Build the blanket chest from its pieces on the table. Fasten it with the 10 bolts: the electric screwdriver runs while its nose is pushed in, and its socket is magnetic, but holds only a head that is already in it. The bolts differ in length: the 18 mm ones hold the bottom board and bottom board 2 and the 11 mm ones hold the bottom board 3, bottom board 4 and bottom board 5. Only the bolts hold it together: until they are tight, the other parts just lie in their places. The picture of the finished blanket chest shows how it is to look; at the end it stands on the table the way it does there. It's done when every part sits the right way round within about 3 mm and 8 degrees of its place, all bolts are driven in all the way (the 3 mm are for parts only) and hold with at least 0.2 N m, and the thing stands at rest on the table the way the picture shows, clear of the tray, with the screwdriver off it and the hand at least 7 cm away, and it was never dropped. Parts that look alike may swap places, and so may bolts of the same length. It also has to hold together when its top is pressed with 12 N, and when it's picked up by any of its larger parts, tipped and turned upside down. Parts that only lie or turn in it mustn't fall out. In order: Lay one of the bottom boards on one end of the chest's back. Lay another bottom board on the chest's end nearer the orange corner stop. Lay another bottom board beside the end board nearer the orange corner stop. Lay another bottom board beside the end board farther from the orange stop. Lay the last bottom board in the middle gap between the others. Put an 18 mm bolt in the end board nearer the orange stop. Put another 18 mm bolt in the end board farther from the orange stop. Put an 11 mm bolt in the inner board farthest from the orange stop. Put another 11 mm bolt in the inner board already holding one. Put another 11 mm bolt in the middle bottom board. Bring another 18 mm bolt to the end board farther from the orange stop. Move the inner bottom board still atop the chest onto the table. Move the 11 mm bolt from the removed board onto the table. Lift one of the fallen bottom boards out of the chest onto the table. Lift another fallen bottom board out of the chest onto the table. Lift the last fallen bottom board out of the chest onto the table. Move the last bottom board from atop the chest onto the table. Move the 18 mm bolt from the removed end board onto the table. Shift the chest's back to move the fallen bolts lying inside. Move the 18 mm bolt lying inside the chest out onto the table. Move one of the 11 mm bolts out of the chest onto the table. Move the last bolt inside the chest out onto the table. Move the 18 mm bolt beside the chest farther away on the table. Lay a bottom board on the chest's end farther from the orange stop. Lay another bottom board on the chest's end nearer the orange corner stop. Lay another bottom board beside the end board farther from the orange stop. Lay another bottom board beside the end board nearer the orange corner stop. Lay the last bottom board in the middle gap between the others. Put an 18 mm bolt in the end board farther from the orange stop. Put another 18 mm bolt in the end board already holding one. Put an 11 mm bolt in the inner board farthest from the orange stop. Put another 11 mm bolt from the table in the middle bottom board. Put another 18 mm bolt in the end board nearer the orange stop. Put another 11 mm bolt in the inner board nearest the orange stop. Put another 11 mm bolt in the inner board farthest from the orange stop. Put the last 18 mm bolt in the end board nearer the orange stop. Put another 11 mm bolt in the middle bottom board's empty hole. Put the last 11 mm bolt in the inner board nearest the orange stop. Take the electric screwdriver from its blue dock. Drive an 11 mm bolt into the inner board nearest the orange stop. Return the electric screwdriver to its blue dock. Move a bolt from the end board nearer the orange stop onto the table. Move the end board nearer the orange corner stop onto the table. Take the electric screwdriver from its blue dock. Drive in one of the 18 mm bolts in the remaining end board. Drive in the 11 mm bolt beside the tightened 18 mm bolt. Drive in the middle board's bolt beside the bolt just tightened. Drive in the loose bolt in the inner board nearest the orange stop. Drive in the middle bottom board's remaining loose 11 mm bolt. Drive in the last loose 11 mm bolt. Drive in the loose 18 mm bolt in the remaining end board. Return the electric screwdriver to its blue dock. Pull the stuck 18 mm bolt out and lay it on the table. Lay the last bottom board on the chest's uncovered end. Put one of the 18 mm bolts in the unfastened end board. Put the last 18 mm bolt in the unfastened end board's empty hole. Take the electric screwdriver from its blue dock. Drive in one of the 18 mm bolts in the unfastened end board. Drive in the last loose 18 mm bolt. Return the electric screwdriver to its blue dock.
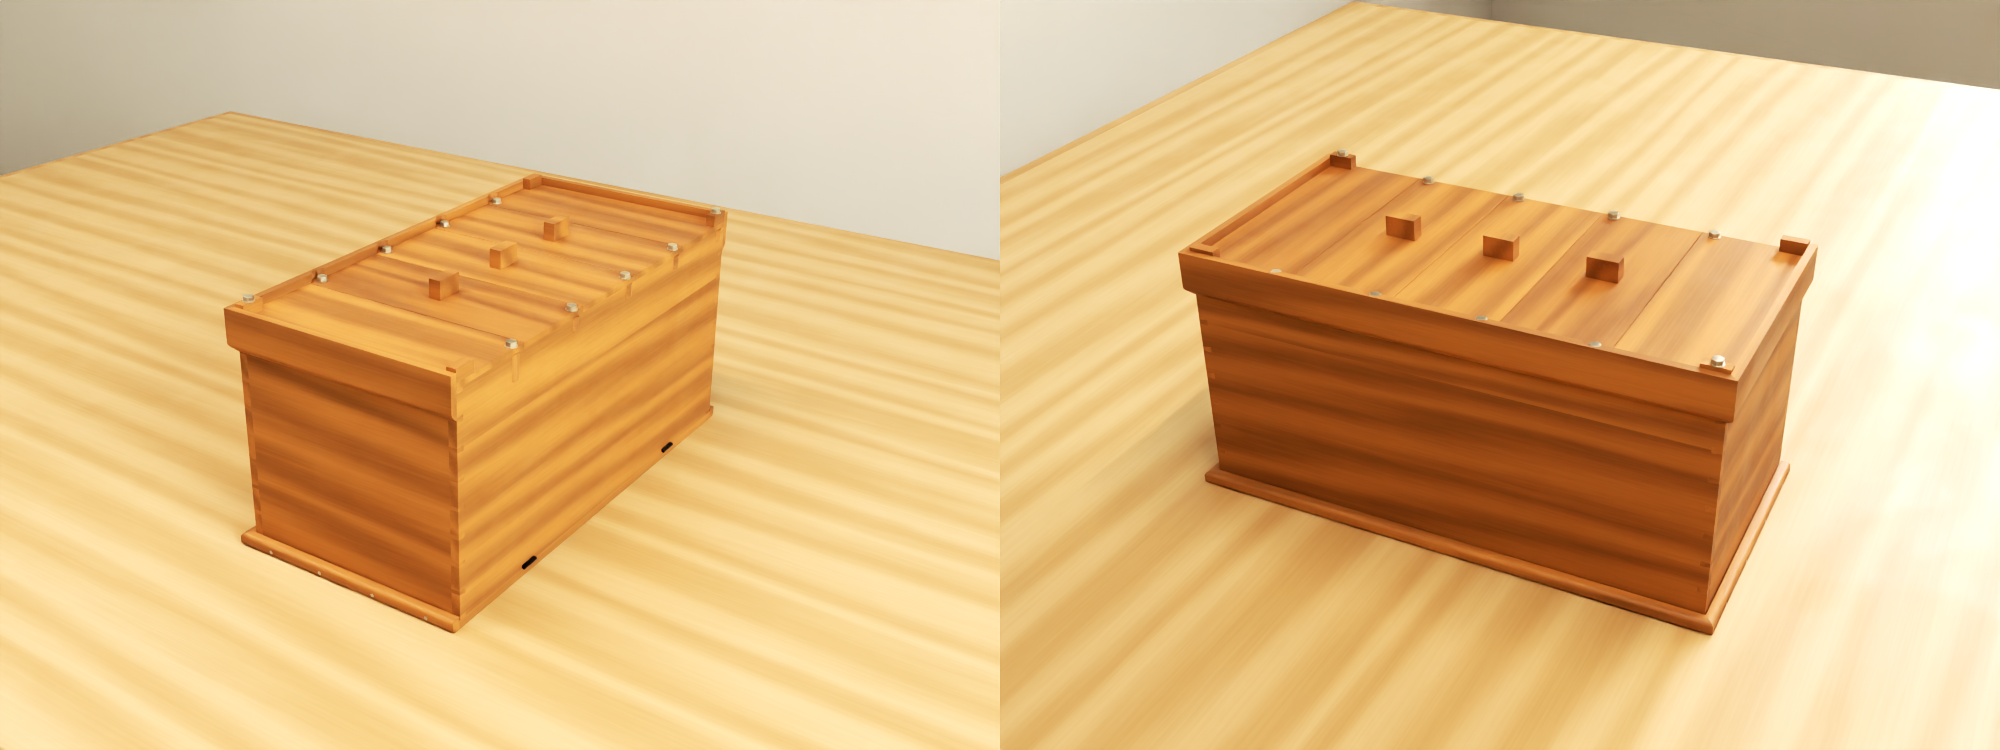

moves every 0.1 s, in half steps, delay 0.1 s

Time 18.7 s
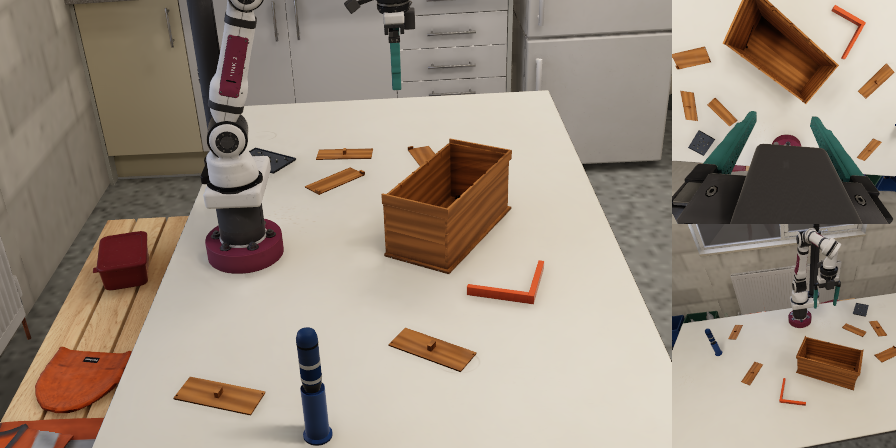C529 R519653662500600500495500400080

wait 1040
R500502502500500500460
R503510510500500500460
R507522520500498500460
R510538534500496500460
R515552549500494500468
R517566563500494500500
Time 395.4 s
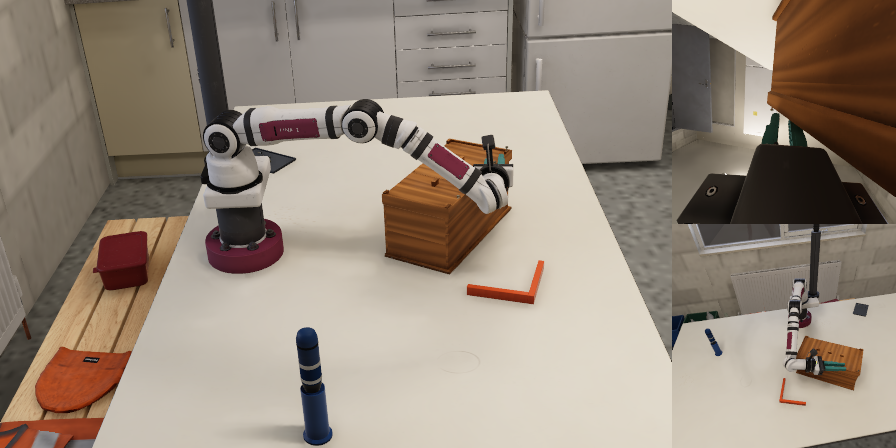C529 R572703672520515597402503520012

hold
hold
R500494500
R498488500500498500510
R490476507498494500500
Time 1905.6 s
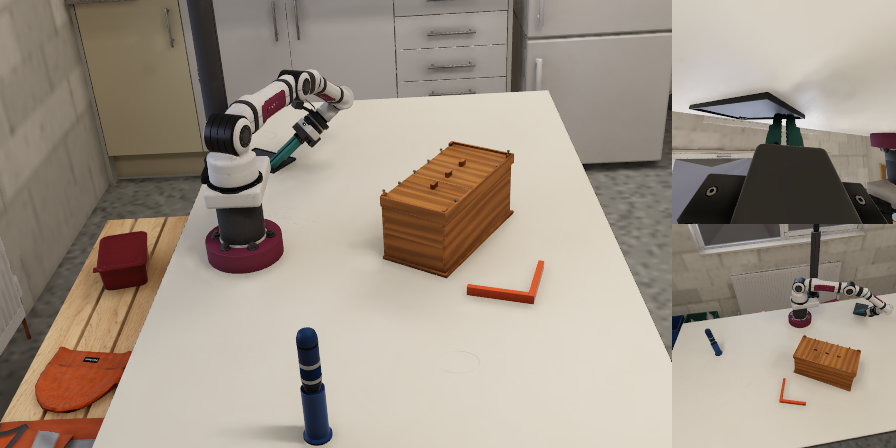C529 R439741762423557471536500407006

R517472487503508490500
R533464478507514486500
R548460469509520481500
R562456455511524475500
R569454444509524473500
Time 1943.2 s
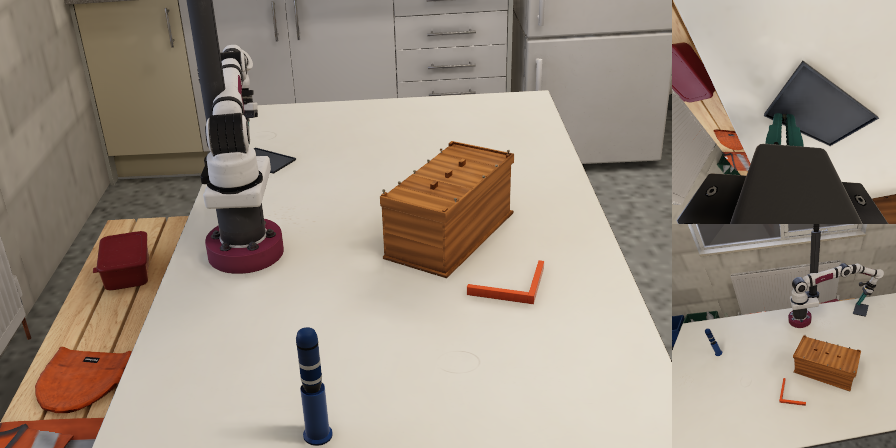C529 R419741775495594468599499483006

R500496502506552498500
R500498502506558498500
R498498502504558500500
R498498502502558500500
R500500502502560502500
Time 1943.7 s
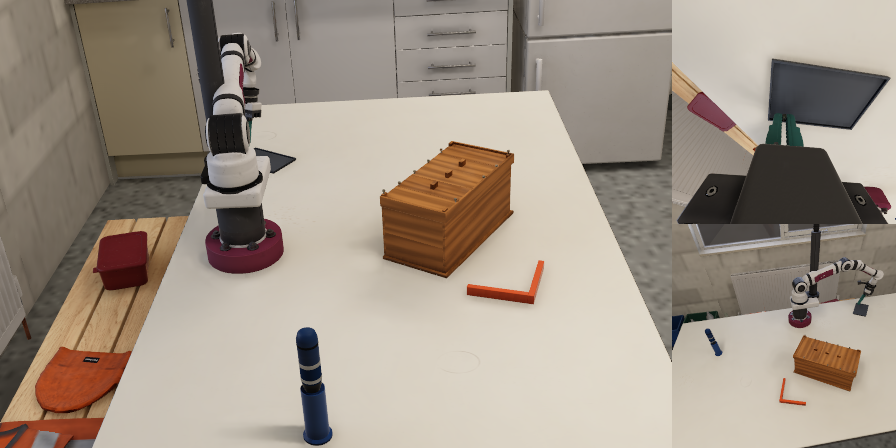C529 R418740776482596478577500436006

R500500502500560504500
R500500502498558504500
R498500502498558506500
R498502502498552506500
R500506502496542506500
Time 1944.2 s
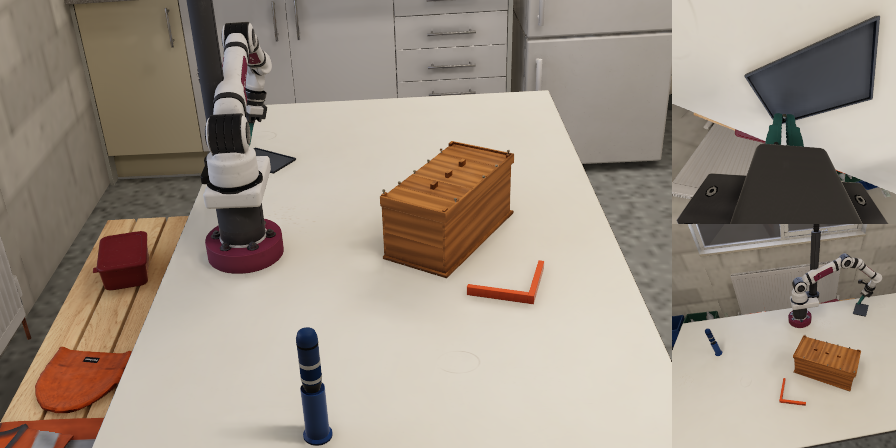C529 R418740776472595489539501408006

R500510500496528504500
R498512500498518502500
R498510500
R500508500
R500506500
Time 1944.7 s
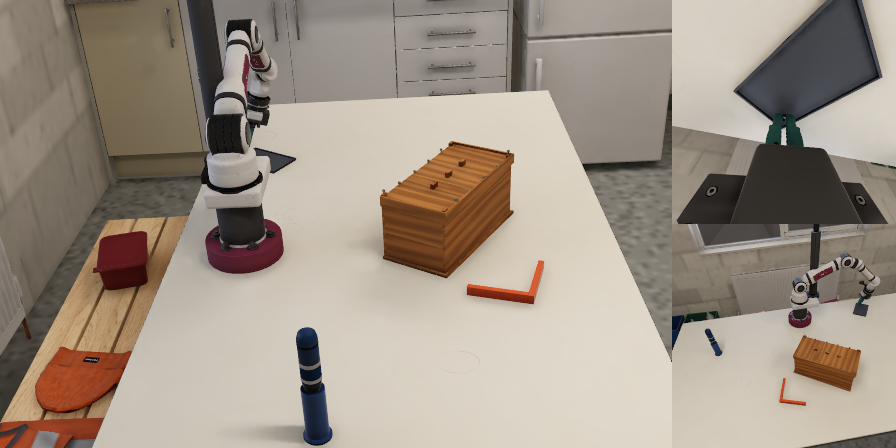C529 R418742777466594495515500401006

hold
hold
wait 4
R500500500500502500509
hold
R500500500500500500514
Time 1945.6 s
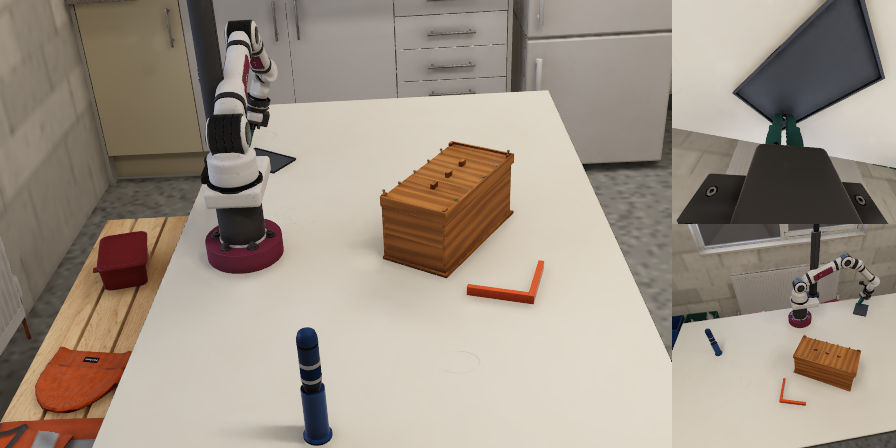C529 R418743777466594495515500401006

R500500500500500500507
hold
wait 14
R500498500
R500494500
R502488500500498504509
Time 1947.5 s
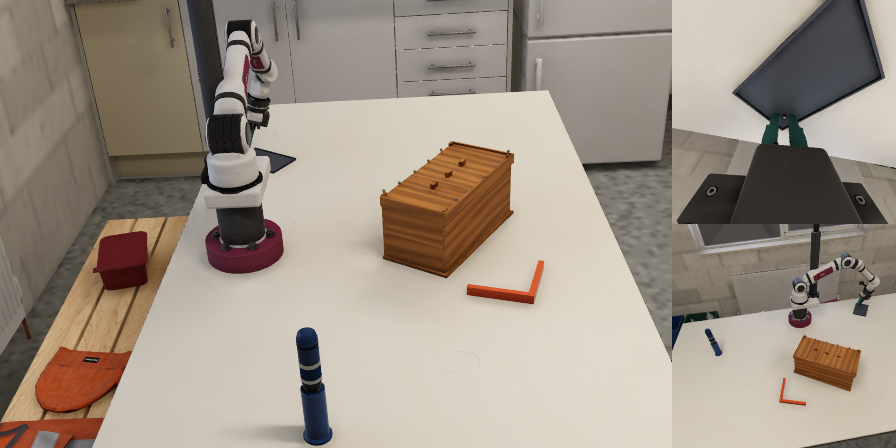C529 R418743777466594495515500401013

R502482498499498512500
R502476500497500520500
R502474500496500532500
R504476500496498542500
R506476500497498548500
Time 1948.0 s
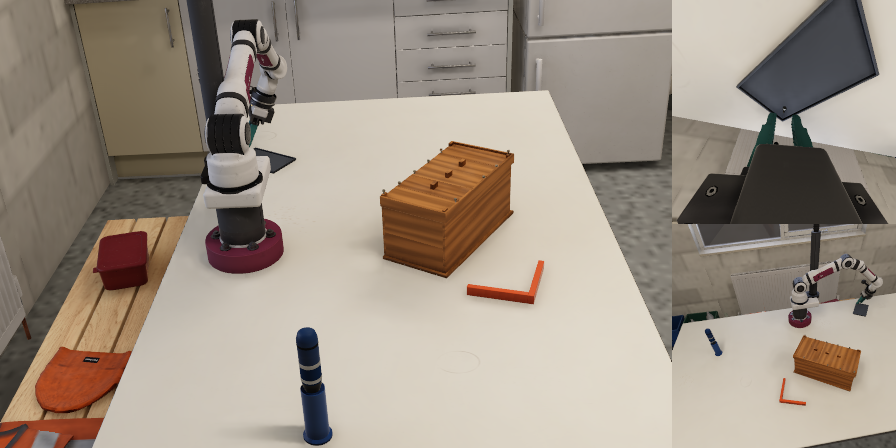C529 R418738777454588493515500401022

R508480502497498550500
R508488502497498552500
R508500502497500552500
R508510500499500546500
R506518498500500538500
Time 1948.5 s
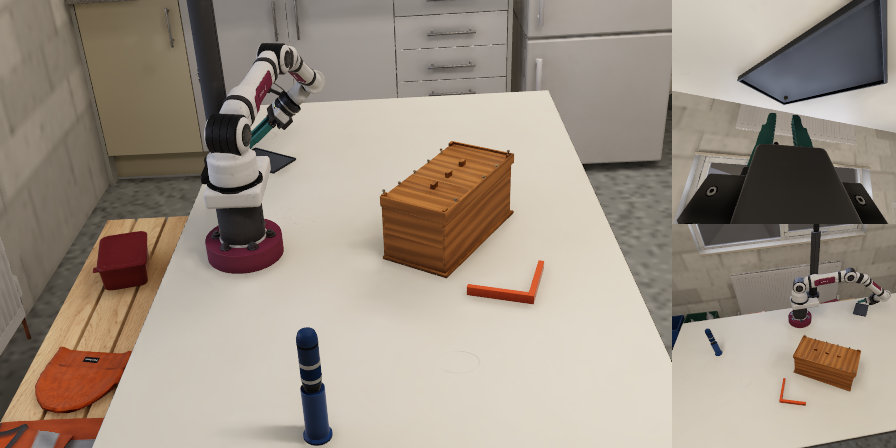C529 R421734777418557490516505401022

R504516498499500526500
R502512498499502516500
R500506500
hold
hold
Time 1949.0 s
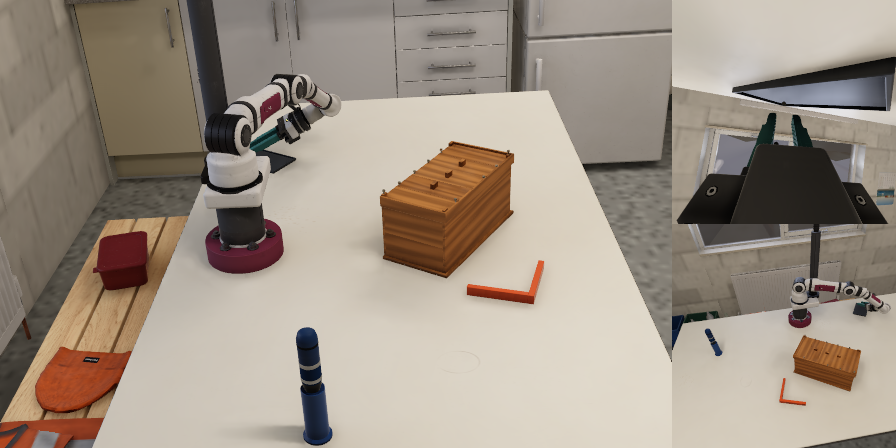C529 R421737776410542490515507401022

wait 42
R500500500500500500488
R498502500498500500500
R496506500496500500500
R492510502494502498500
R490514503492504498500
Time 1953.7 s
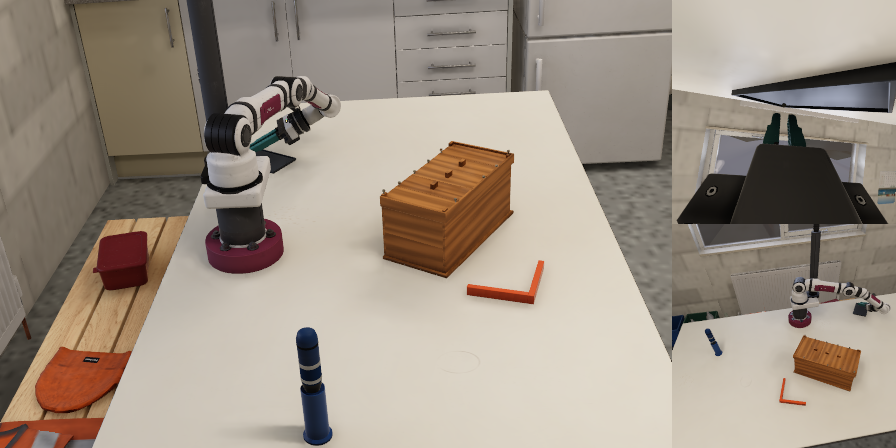C529 R421738777410542489514505401010

R490516501494504500500
R492516500494502500500
R494512500
R496510500
R498508500
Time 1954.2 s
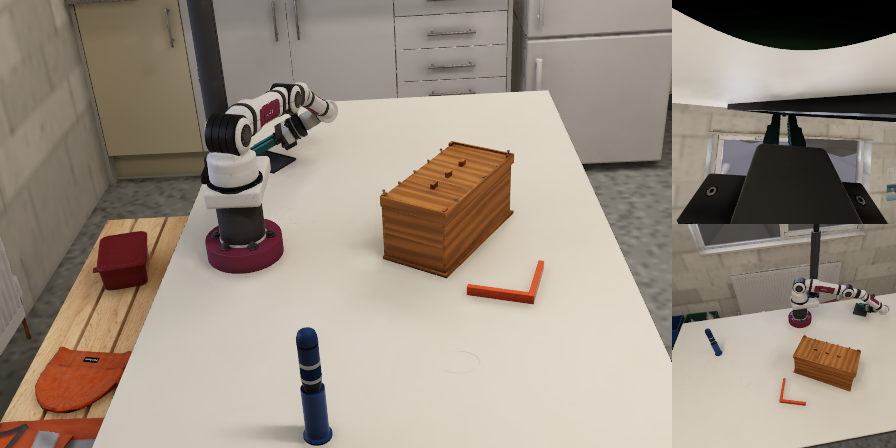C529 R419741777410542489512500401010

hold
hold
R500504500500500498490
hold
hold
hold
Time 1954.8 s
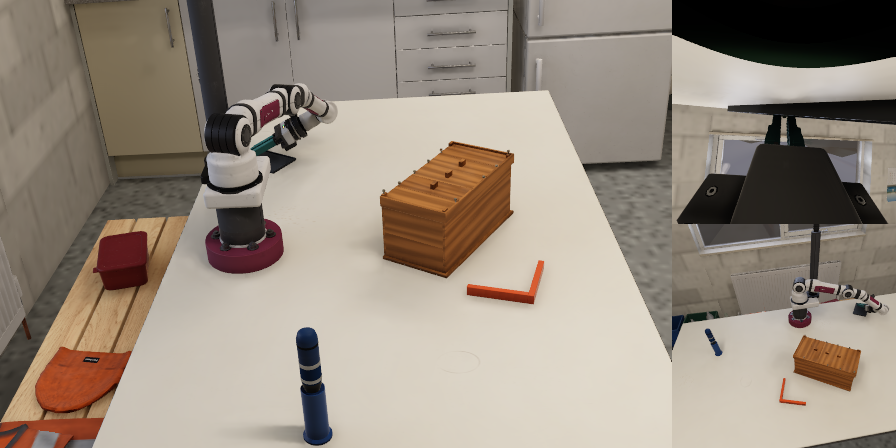C529 R419741777410542489512500401006

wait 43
R502502500
R502496498
R506486496502502498500
R514474495506506496500
R524468493507510490500
R537462484511516483500
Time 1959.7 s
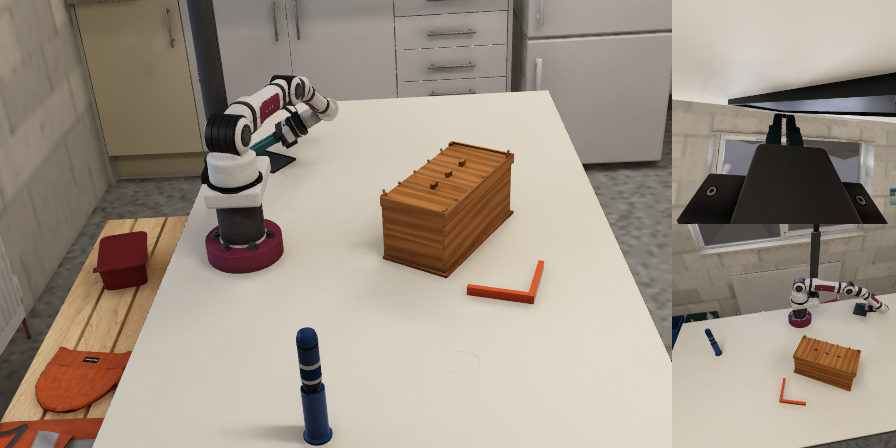C529 R420739777410543492510502401006

R555458473515520479500
R572458460515520477500
R583458449513520475500
R587458445511520473500
R589456445511518473500
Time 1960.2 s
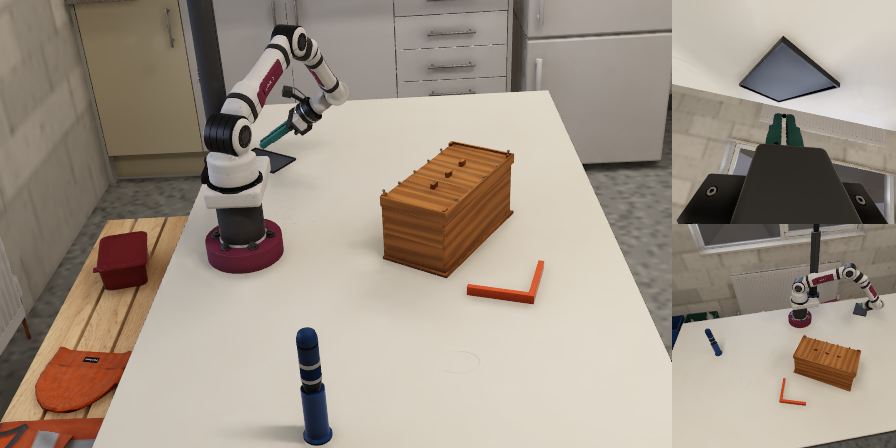C529 R435729769420558515492515401006

R591456445507516476500
R593458445505514478500
R593462445503514478500
R593468443503514478500
R593470441501514478500
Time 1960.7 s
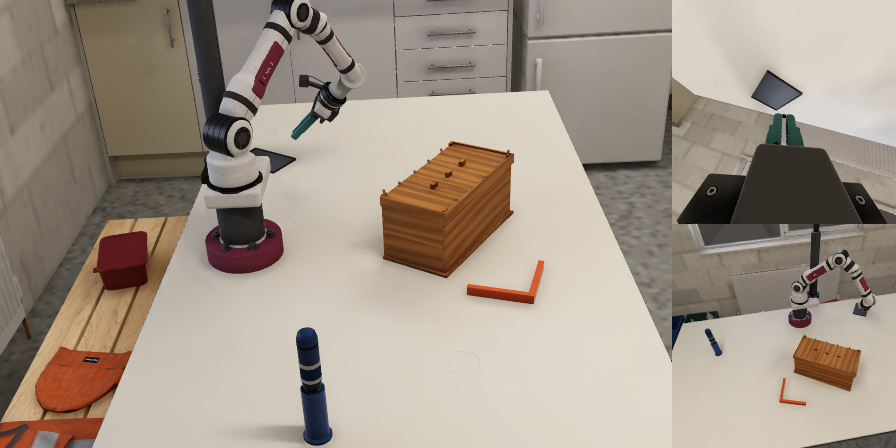C529 R459718754438572531481525405006

R591472437499514478500
R586472431497512478500
R584474427497512480500
R584472427495512480500
R586470425495512480500
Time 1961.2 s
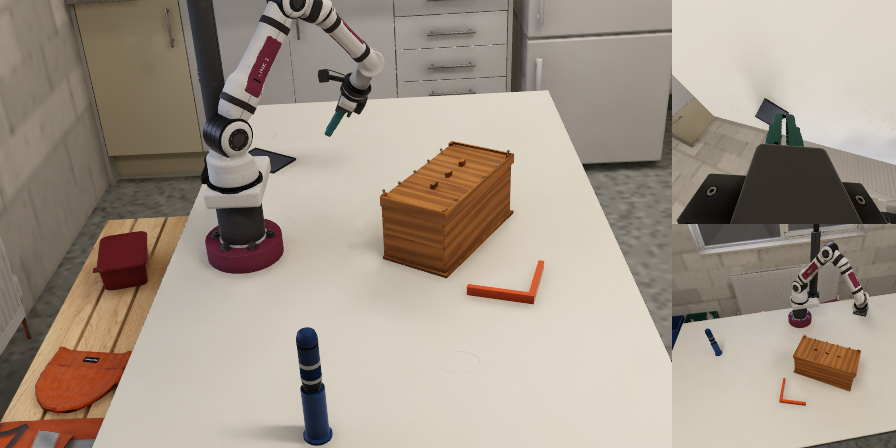C529 R481711737457581539474530408006

R586470425493512480500
R584470423493512480500
R582472421491512480500
R580476418491512480500
R578482416489512483500
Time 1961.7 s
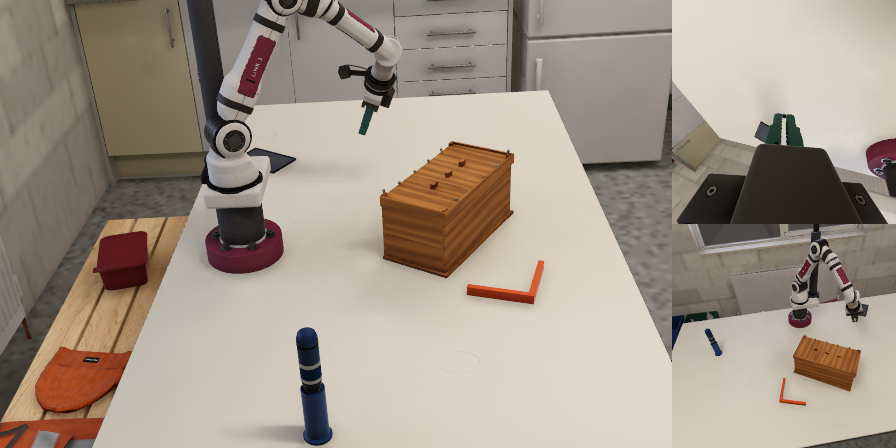C529 R503703718476589539469531410006

R575484414489514483500
R579484410487514483500
R579482406485512481500
R579482404483512483500
R577482404483514483500
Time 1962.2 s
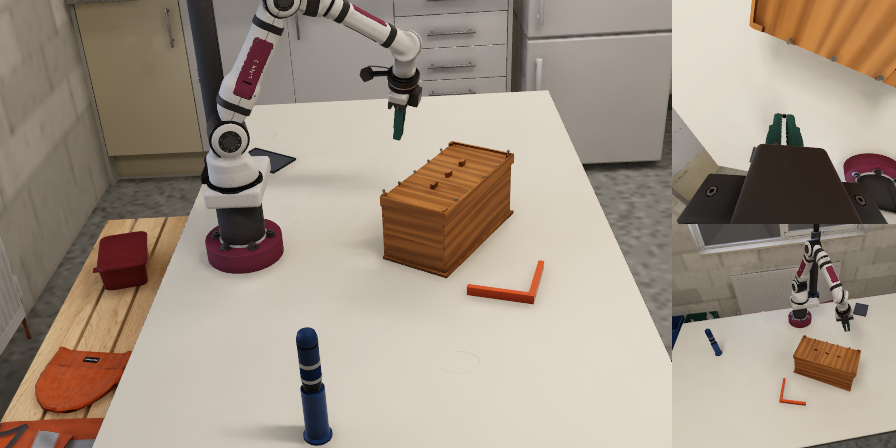C529 R522698695493594533464528411006

R573482402481514483500
R567484400479514483500
R563494398477516485500
R560504397475518485500
R558510395471518488500
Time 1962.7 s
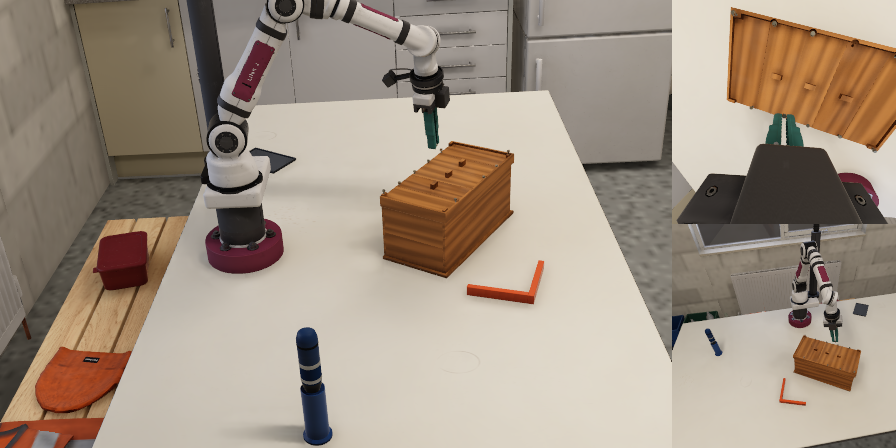C529 R540695670509598517456520412006

R555516399467518490500
R547522411469518490500
R536528430473516491500
R521532453480510495500
R511532473488506499500
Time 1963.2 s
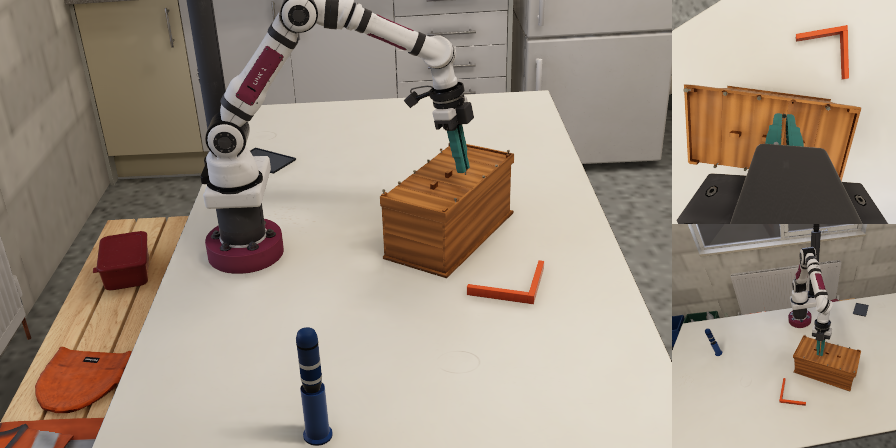C529 R552700647518598492444504417006

R505522488
R502514496
R500506498
hold
hold
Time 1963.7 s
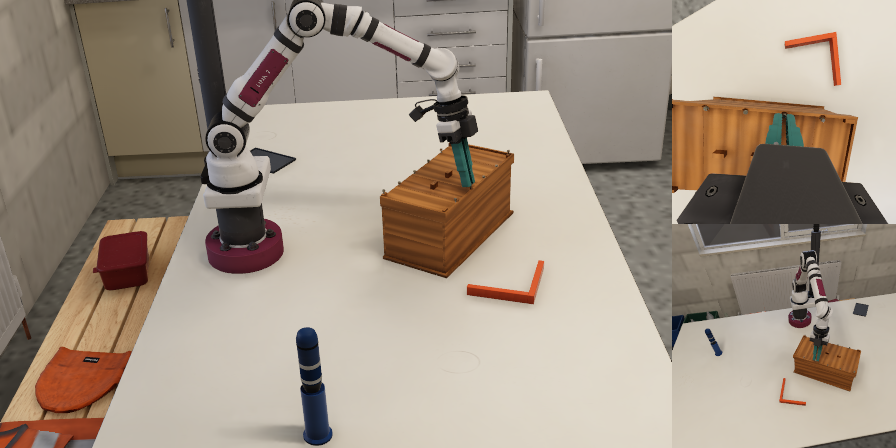C529 R553705643519597486442500418006

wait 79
R500500502
R500502502
R498504502
R498508502
R500508502
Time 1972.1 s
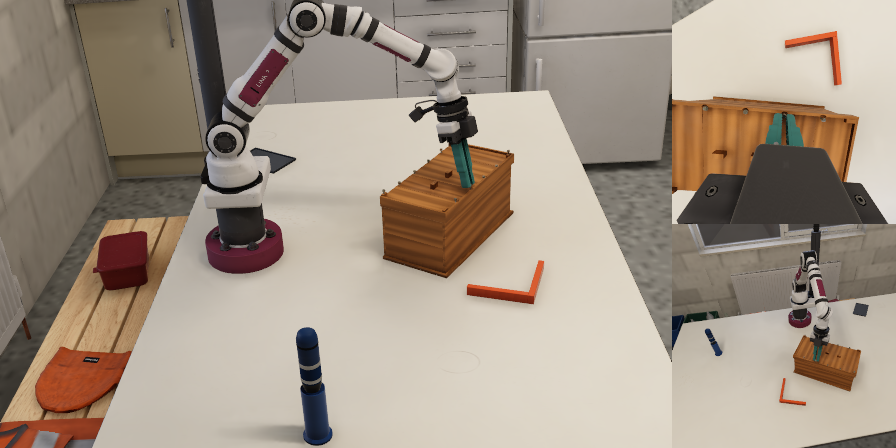C529 R553705643519597486442500418006

R500508500
hold
hold
hold
hold
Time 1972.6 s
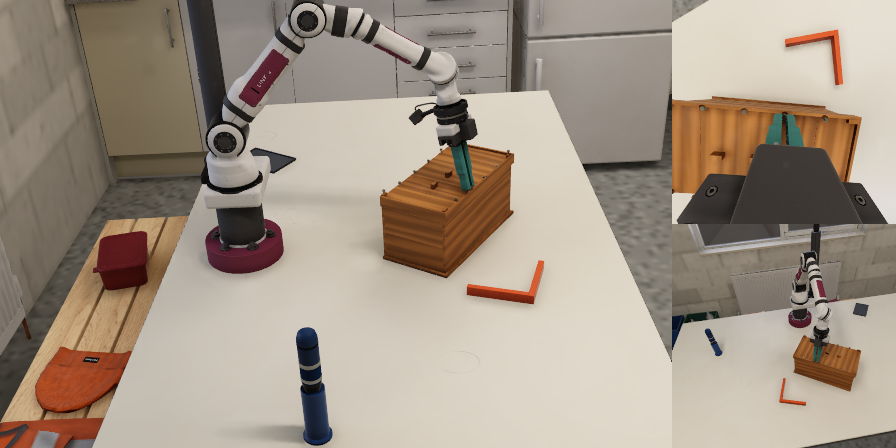C529 R553707643519597486442500418006

hold
hold
hold
R500500500500500500508
hold
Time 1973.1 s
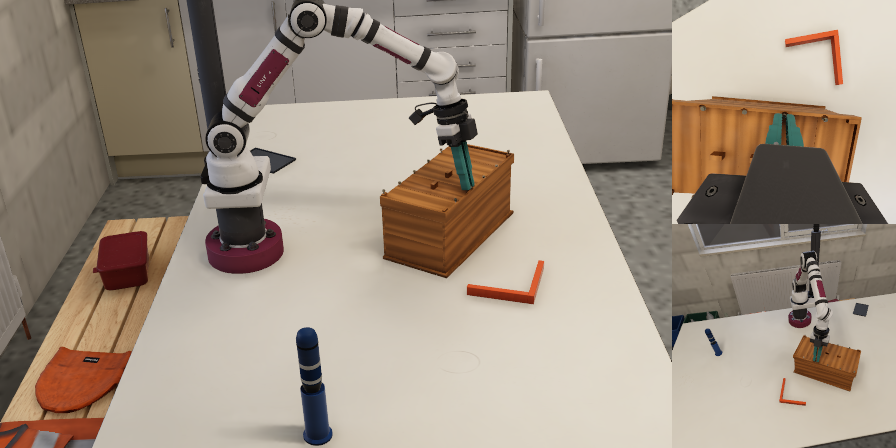C529 R553707643519597486442500418006

R500500500500500500515
R500500500500500500506
hold
hold
hold
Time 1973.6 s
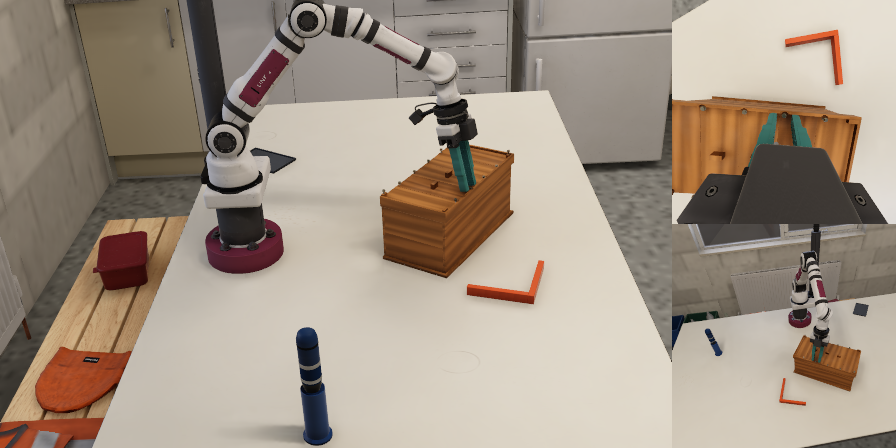C529 R553707643519597486442500418021

hold
hold
hold
hold
R500498500
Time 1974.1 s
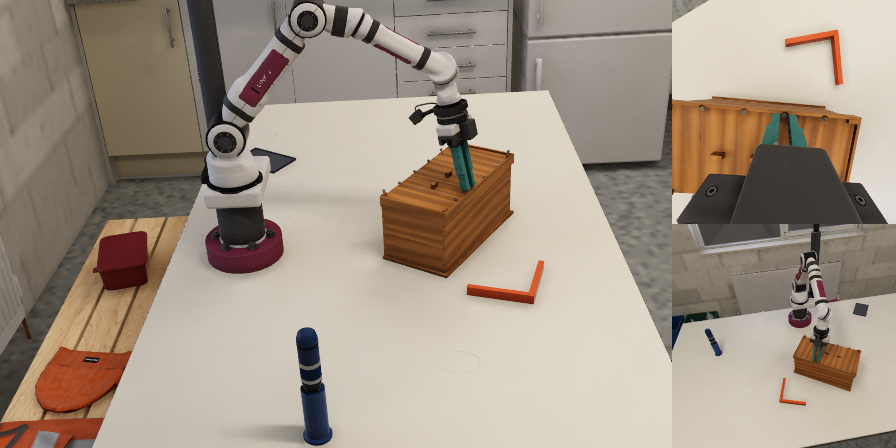C529 R553707643519597486442500418012

R500492500
R500488500
R500484500
R500482502
R500484502
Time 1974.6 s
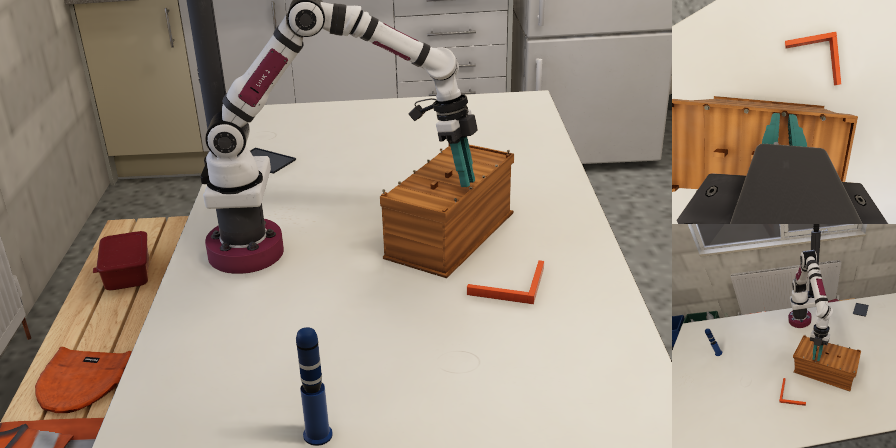C529 R553704643519597486442500418012

R498490502
hold
hold
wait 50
R500498496500500498540
R493494488500502498540
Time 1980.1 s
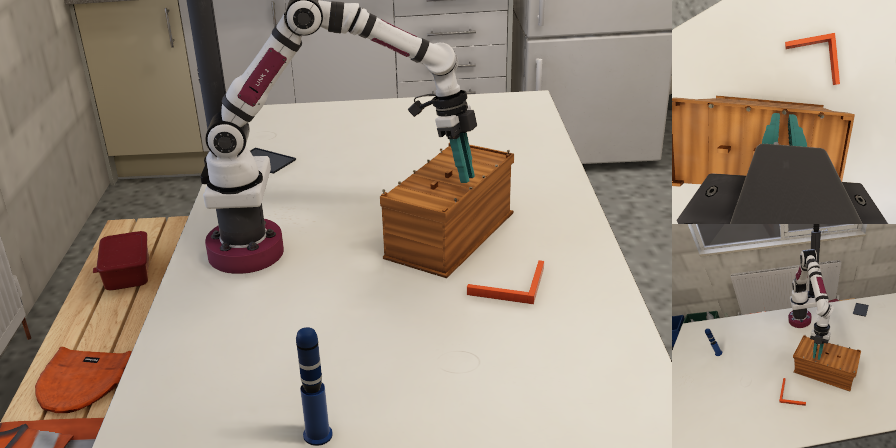C529 R553702644519597486442500418012

R485488477500504498540
R472482459500504498540
R461476440502506498530
R448472423502506496500
R439472411500506496500
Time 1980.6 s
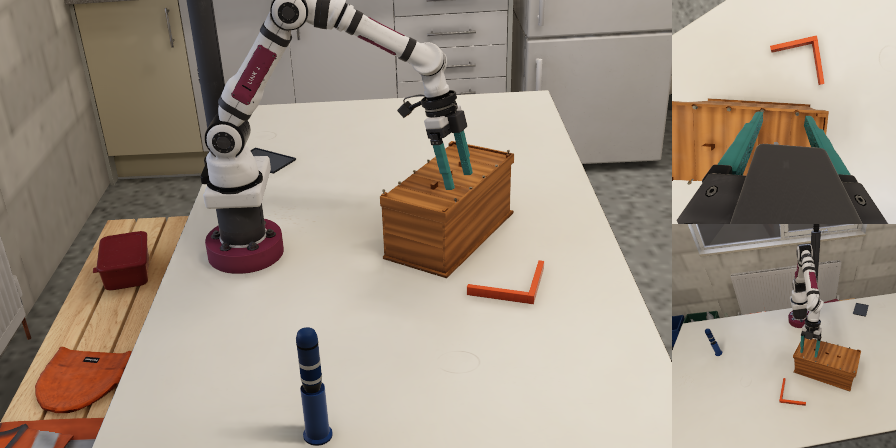C529 R547698633521597487439502421062

R437480405500506496500
R437488405498508496500
R435492405498508496500
R435490405498506498500
R437490405496506498500
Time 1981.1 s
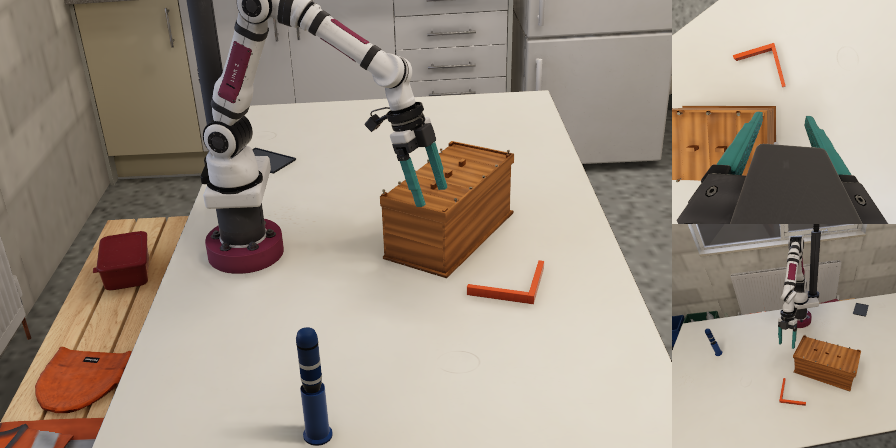C529 R530694609526596486435506424062

R439494405496506498500
R439496403496506496500
R437498401496506498500
R435498403494506498500
R433500406494506498500
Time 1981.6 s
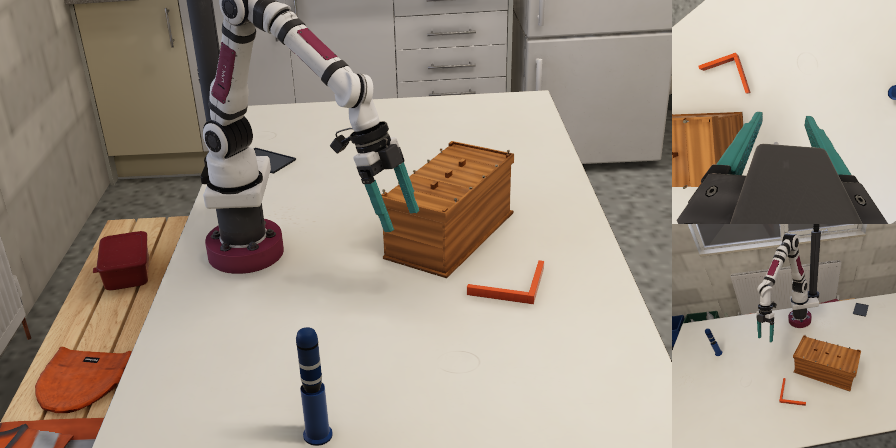C529 R513692582528594482432507427062

R433500408494506498500
R435498407494506498500
R437498405494506496500
R439500403494508496500
R439500403492508498500
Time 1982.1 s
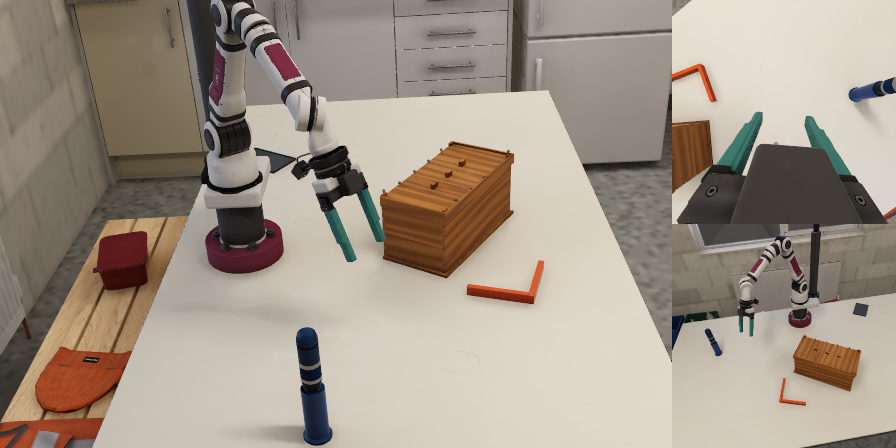C529 R498692561531593478429507430062

R437500403492506498500
R435500401492508498500
R434498399490508499500
R434498397488508499500
R436500399488510499500
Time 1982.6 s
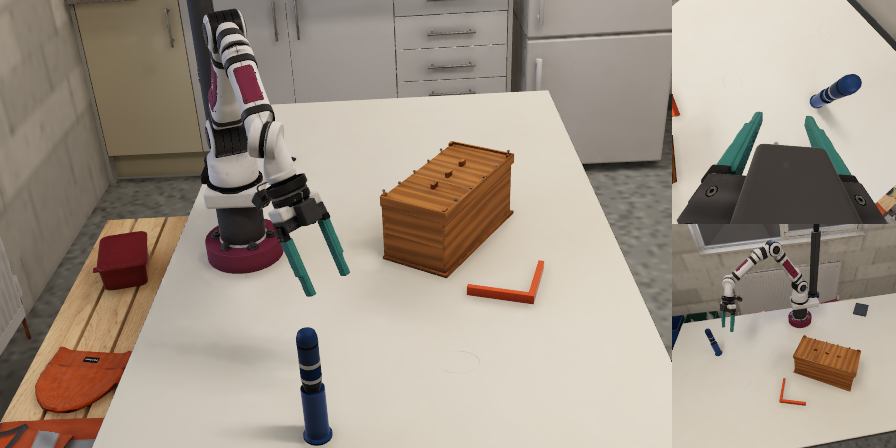C529 R481692535532590471425505434062

R449510409488510499500
R464520420488510499500
R478534435490508501500
R491540450492504500500
R502534468
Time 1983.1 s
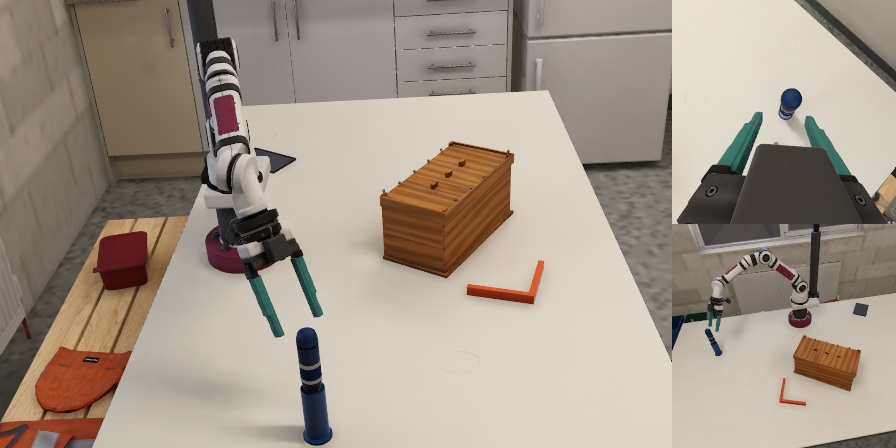C529 R471697515530587462421501439062

R507524484
R506512494
hold
hold
hold
hold
